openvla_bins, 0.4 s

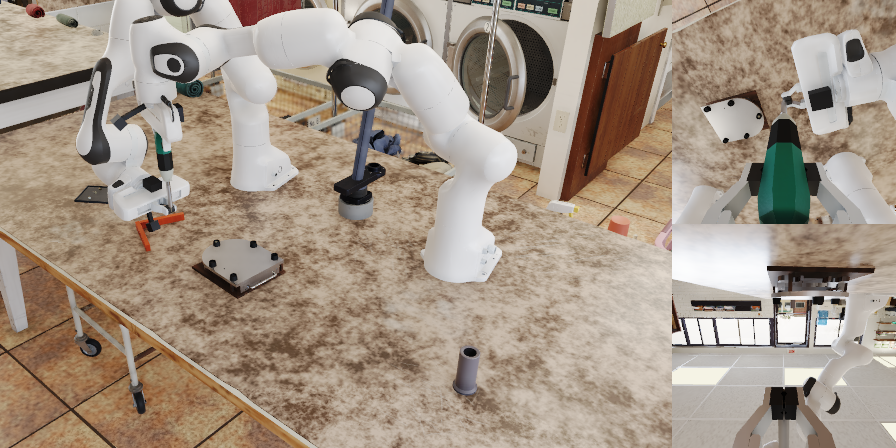R -419 -38 1638, 75 46 -47, 65 -37 67, 2. L -407 -193 1539, -2 86 51, -52 -44 73, 33. Camera 924, 2 -86 -51

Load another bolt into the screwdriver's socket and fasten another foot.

128 128 128 128 128 128 69 128 128 128 128 128 128 0
